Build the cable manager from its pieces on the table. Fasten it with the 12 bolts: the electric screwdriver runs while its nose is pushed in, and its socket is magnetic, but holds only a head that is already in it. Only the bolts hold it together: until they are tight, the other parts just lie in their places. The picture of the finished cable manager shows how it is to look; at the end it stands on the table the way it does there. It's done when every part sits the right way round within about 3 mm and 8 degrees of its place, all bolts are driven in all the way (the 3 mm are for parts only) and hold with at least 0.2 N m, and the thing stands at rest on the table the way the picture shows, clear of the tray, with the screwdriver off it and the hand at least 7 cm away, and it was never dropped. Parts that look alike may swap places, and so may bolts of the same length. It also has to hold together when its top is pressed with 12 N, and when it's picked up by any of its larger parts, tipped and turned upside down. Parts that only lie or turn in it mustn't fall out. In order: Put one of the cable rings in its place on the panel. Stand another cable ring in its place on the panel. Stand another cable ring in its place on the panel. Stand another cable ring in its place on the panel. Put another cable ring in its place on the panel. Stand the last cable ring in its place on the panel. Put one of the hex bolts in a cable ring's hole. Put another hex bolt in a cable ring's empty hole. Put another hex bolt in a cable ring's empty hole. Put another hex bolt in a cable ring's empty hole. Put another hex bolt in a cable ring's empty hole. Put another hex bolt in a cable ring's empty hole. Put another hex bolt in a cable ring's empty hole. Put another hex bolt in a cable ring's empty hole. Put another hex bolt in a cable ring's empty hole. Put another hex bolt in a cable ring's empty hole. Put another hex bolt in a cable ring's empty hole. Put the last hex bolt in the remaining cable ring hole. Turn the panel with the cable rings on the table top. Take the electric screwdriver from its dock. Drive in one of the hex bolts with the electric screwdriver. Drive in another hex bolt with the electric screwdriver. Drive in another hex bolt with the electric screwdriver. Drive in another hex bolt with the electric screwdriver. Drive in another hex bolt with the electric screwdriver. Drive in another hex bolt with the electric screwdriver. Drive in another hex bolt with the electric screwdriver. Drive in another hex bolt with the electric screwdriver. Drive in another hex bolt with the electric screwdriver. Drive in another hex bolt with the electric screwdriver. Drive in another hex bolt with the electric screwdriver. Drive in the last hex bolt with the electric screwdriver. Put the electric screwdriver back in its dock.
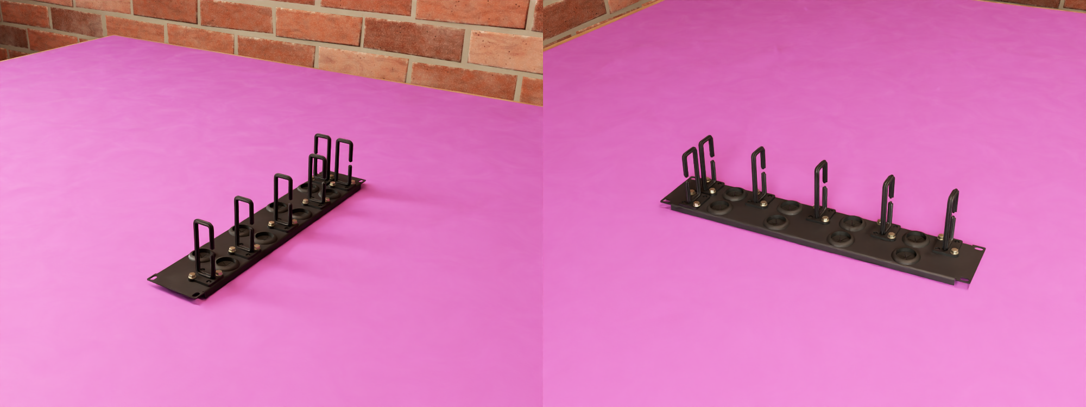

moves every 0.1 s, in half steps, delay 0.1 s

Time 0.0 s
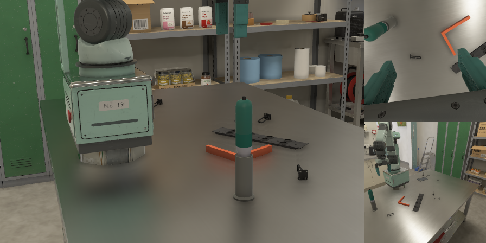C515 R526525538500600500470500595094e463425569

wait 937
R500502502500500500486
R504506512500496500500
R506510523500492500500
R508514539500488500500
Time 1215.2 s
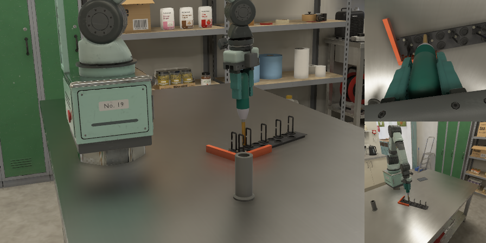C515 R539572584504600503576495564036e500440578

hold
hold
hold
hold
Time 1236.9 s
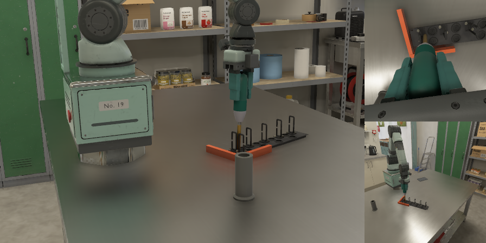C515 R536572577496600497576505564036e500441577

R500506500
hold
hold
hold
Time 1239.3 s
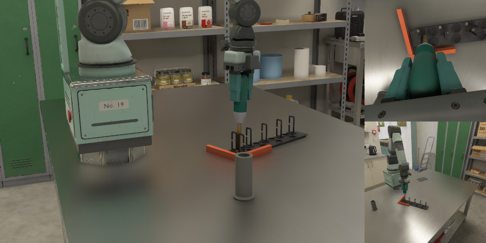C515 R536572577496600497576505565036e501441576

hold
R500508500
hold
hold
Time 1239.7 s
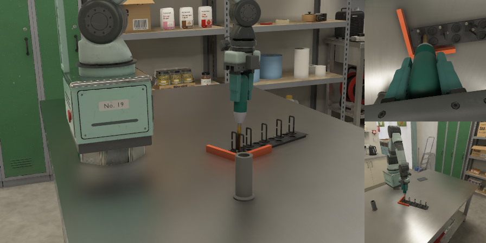C515 R537572577496600498576505564036e501441576

hold
hold
hold
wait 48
R502506502498500500500
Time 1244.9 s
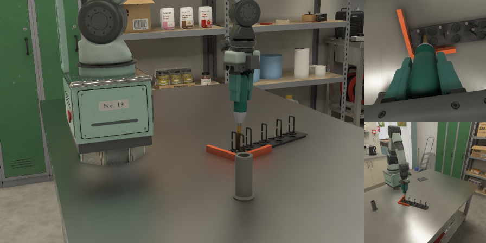C515 R537572577496600498576505564036e501441576

R505500507496500503500
R510498513491500509500
R519500521485500519500
R526506524482500525500
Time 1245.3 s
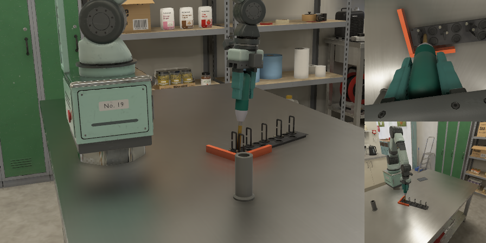C515 R539572580488599490576516563036e504444582

R530510526480500527500
R534512525478500528500
R532514525478500526500
R525508518485500519500
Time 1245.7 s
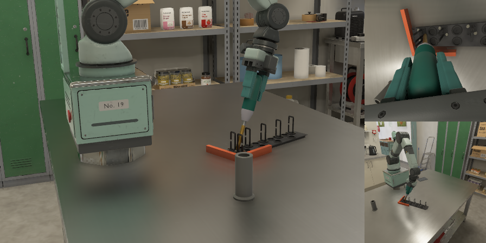C515 R545574585470592477571538560036e512453590

R515498506
R503484491503500495500
R488472477514500484500
R481468467520500475500
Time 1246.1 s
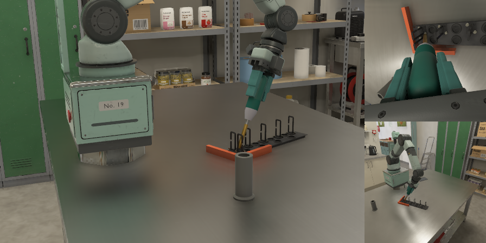C515 R547572584469592476570539560036e514454591

R480472459522500470500
R483480452520500473500
R487488451520500475500
R489494455517500479500
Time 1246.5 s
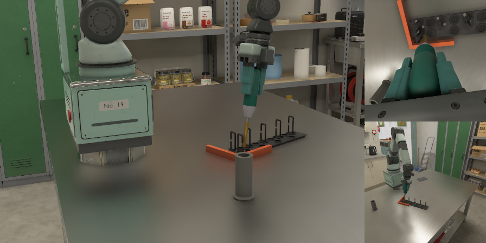C515 R543568575487599490576516563036e505444582

R492498471510500486500
R496500488505500493500
hold
hold
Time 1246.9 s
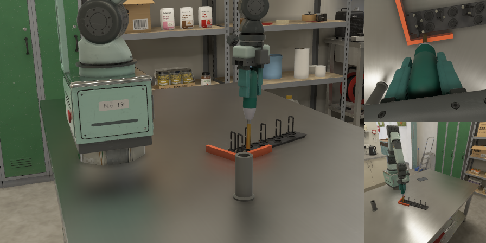C515 R542568570497600498577504564036e500441573

R500498500
hold
hold
hold
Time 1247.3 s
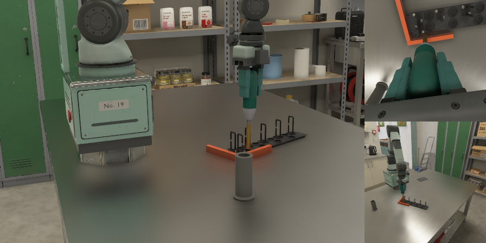C515 R542568570497600498577504564036e500441573

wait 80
R498498500
R492500501
R488500502
R490500503
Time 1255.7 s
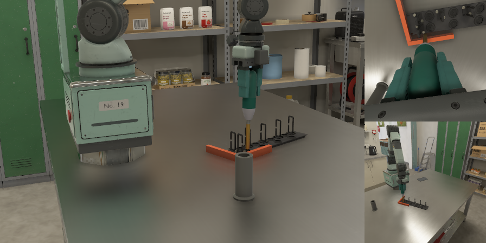C515 R541568570497600498577504564036e499441573

R495500505
R496502503
R498502500
R500504500
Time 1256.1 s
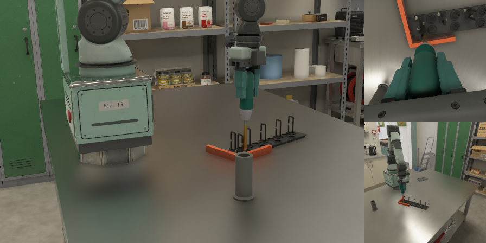C515 R540569571497600497577504564036e499440574

hold
R500502502
R500502502
R500504502
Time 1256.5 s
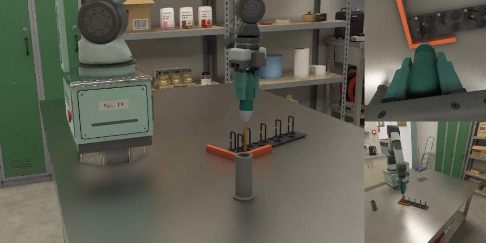C515 R540570571497600498577504564036e500441574

R500506500
R500506500
R500508500
R500508500
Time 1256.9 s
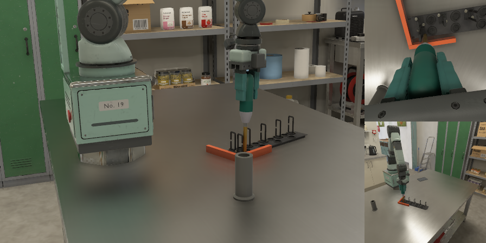C515 R540571571497600497577504564036e501441574

hold
R500508500
hold
hold
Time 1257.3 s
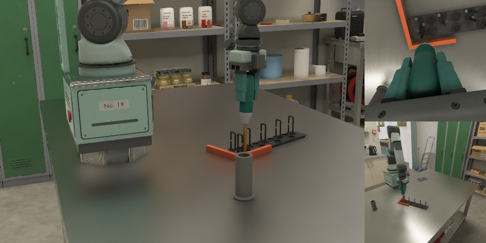C515 R540571571496600497577505564036e501442574

R498508500
hold
R500508500
hold
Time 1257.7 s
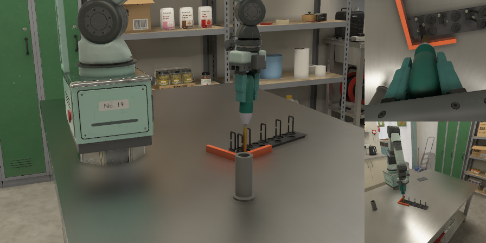C515 R540571571496600497577504564036e501442574

hold
hold
hold
hold
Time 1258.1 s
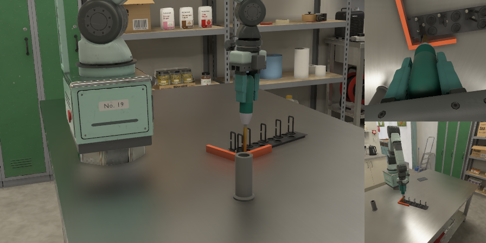C515 R540572571496600497577505564036e502442574

hold
hold
hold
R500508500
